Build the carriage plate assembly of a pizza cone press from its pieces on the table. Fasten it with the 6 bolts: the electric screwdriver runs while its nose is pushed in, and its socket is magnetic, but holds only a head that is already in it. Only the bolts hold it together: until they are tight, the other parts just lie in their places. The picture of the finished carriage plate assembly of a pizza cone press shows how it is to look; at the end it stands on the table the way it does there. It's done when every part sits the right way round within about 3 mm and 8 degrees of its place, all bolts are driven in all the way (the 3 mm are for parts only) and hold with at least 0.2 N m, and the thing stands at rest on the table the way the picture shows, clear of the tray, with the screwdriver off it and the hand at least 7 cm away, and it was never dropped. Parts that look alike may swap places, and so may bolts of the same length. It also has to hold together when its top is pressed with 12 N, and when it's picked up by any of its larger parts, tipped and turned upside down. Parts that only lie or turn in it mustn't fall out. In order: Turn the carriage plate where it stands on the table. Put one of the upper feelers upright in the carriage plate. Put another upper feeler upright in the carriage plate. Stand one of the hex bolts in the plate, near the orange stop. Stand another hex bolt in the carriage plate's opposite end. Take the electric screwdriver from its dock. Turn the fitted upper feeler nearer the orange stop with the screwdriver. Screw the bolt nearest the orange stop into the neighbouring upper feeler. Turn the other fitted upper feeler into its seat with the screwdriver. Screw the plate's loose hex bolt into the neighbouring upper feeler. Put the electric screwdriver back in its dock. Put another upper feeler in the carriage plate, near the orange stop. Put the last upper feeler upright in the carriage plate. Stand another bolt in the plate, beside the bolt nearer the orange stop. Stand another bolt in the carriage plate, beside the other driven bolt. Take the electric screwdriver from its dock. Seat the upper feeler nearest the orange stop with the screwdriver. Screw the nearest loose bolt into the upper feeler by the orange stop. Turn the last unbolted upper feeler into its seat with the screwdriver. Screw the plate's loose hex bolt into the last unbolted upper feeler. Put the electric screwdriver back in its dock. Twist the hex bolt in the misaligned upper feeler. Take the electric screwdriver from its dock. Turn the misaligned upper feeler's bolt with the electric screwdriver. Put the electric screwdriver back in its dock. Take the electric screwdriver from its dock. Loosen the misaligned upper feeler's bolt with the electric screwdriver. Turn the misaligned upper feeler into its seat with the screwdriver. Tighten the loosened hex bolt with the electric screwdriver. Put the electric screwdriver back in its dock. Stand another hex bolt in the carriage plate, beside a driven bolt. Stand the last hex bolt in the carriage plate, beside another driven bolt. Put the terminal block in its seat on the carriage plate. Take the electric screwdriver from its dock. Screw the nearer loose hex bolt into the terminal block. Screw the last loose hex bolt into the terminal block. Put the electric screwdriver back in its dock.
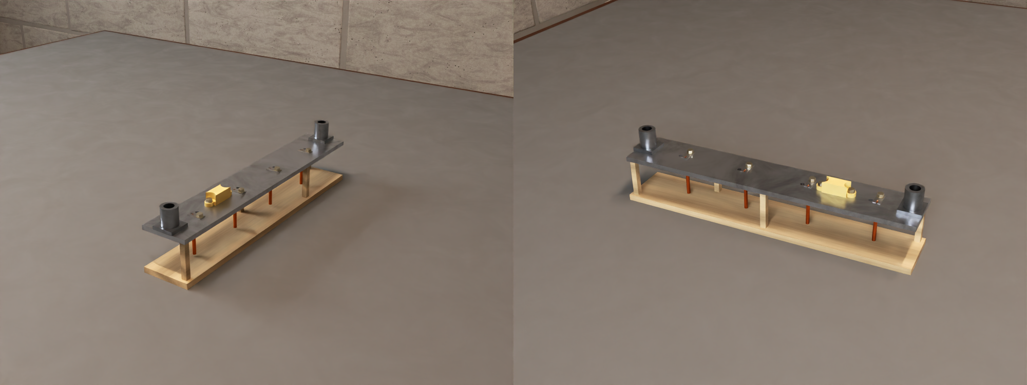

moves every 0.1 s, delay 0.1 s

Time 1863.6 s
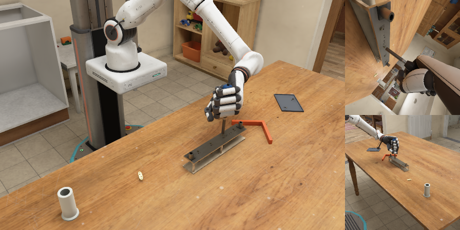C534 R525638463405515472530516406000t549592645i530560590m508556591r486551585l468549581e500557557

R500498506499514500500i499500496
R500497506500513500500
R500497504500510500500l501506490
R499497502499506500500
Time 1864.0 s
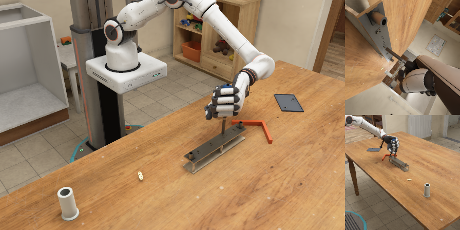C534 R525638467402515491511516402000t549592645i529560590m508556592r486551585l469549581e505565554

R499498501m499511496
hold
hold
Rl500506491
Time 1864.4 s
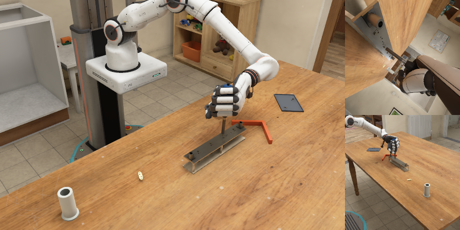C534 R525637468401515496506515401000t549592645i529560590m508556591r486551585l469549581e506568553

hold
hold
Rr499510495
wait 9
Ri500500496
Rr498510496
hold
hold
hold
R498500501500501498500
R498501502
R499501501
